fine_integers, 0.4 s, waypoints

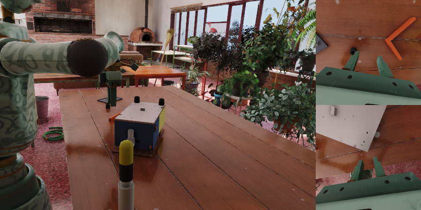R 428 -199 203, 0 0 -100, 0 -100 0, 30. L 536 299 100, 6 -14 -99, -16 -98 13, 53. Base. Camera 237 -1055 459, 39 87 -29, 92 -39 4
42838,-19879,20329,-31369,-63,6,2953,53649,29875,9974,29936,-2389,1115,5252,0,0,0

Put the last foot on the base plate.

42850,-19891,20320,-31372,-64,13,2953,52711,34814,6978,31372,9,10,5252,0,-3,0
